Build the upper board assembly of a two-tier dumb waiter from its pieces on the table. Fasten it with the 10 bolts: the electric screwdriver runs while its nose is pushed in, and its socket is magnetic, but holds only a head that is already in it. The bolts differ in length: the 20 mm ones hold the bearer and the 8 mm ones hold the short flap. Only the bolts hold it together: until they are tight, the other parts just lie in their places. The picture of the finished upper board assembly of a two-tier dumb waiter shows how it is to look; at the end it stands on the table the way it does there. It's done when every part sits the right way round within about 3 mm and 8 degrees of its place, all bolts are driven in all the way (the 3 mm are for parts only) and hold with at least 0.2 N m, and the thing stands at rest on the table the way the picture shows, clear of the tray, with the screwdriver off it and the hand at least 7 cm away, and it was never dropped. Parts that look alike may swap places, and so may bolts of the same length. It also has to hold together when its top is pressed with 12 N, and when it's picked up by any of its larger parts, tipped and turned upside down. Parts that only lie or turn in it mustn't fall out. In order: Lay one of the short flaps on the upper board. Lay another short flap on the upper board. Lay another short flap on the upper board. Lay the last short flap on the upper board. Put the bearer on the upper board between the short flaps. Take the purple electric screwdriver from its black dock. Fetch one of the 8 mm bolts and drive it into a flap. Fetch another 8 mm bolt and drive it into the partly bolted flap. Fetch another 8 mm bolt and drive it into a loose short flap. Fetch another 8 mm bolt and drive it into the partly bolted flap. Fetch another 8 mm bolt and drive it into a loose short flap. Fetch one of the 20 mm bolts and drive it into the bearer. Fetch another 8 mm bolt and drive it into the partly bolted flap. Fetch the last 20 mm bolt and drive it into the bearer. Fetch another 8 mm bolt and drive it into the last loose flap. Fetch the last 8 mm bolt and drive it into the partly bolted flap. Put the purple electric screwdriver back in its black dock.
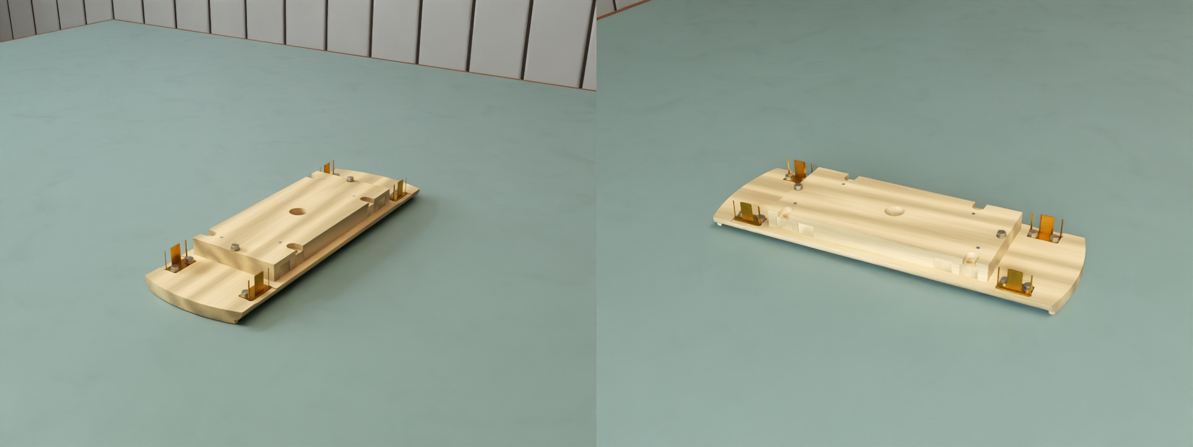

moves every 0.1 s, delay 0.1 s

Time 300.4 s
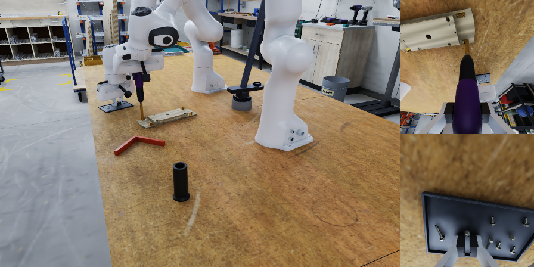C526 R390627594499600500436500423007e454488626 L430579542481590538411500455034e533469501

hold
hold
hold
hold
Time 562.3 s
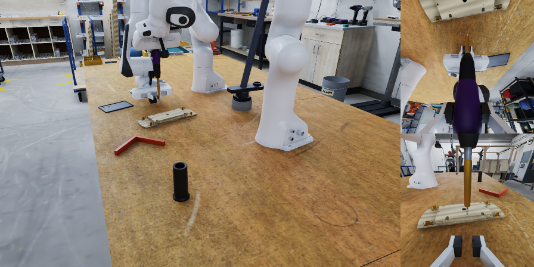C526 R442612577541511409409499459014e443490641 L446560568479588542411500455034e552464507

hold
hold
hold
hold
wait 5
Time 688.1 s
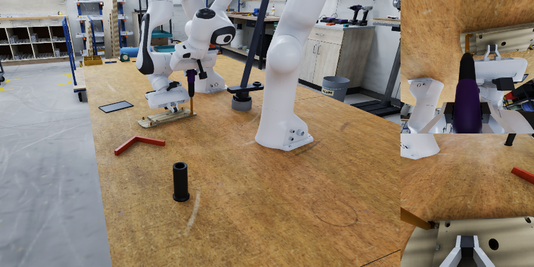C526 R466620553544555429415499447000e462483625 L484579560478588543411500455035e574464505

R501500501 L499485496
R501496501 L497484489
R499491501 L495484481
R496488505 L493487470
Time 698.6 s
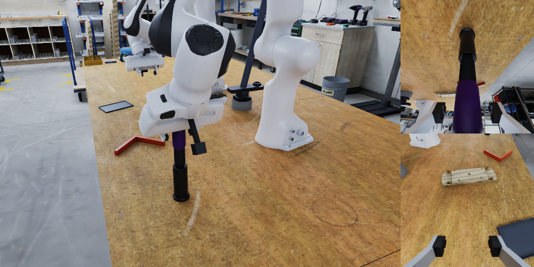C526 R429592610534565432411500455060e483465659 L480581413478587544410500456061e544469475

L499488499
L500484500
L500478500
L500474499
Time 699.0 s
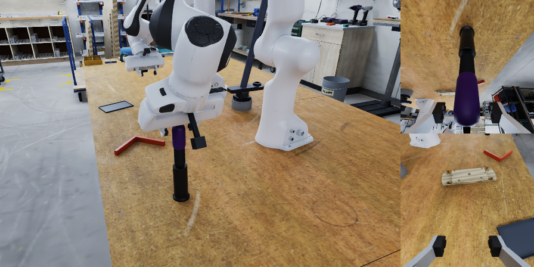C526 R429592610534565432411500455060e483465659 L480576413478587544411500455061e547467477

L500472499
L500474499
L501479500
L501483500
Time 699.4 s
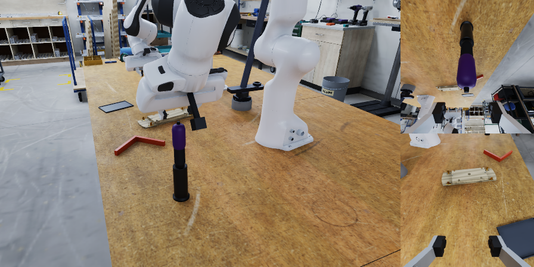C526 R429592610534565432411500455060e483465659 L480564412478587543411499455061e552466480

L501489500
L501493500
hold
L500499500
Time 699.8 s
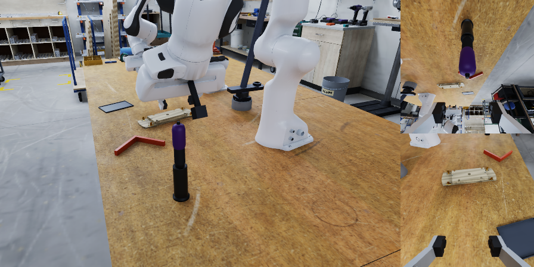C526 R429592610534565432411500455060e483465659 L480560412478587543410500455061e554465481

hold
hold
hold
hold
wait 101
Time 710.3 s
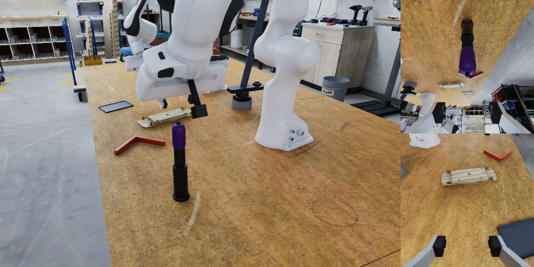C526 R429592610534565432411500455060e483465659 L480560412478587544410500455061e554465481

hold
hold
hold
hold
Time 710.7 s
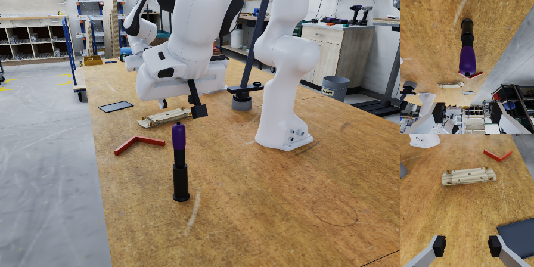C526 R429592610534565432411500455060e483465659 L480560412478587544410500455061e554465481

hold
hold
hold
hold
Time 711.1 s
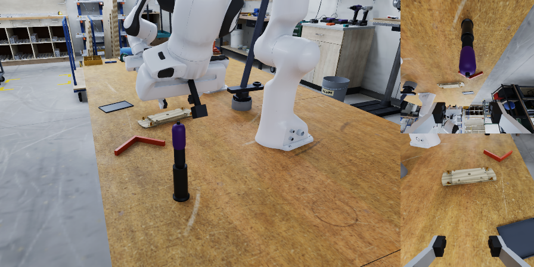C526 R429592610534565432411500455060e483465659 L480560412478587544410500455061e554465481

hold
hold
hold
hold
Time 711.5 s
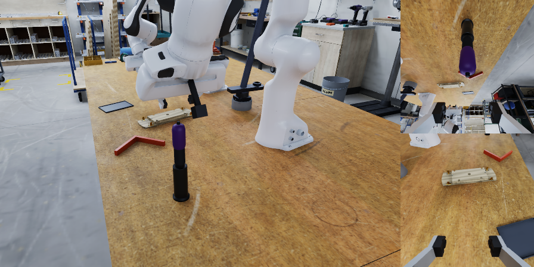C526 R429592610534565432411500455060e483465659 L480560412478587544410500455061e554465481

hold
hold
hold
hold
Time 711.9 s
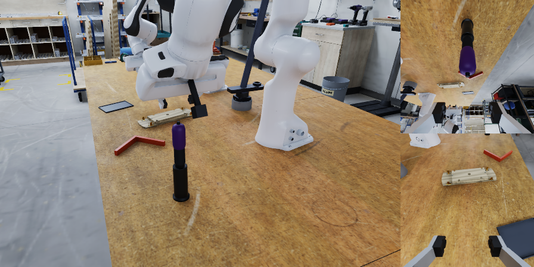C526 R429592610534565432411500455060e483465659 L480560412478587544410500455061e554465481

hold
hold
hold
hold
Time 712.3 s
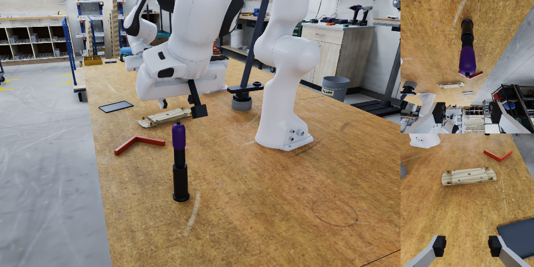C526 R429592610534565432411500455060e483465659 L480560412478587544410500455061e554465481

done
